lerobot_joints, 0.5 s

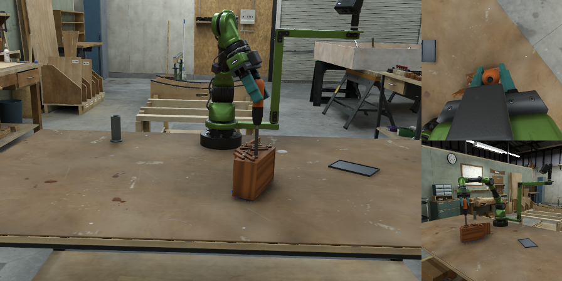R joints -2 30 -6 64 9 86 -97, 548 92 290, 26 47 -84, 89 -46 1, 34. Camera 1688 -30 473, -97 -1 -26, -1 100 3
{"j1.pos": -2.4, "j2.pos": 30.2, "j3.pos": -6.3, "j4.pos": 64.3, "j5.pos": 8.7, "j6.pos": 86.4, "j7.pos": -97.0, "grip.pos": 37}

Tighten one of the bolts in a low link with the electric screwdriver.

{"j1.pos": -2.5, "j2.pos": 30.5, "j3.pos": -6.2, "j4.pos": 65.1, "j5.pos": 9.0, "j6.pos": 85.5, "j7.pos": -97.0, "grip.pos": 0}
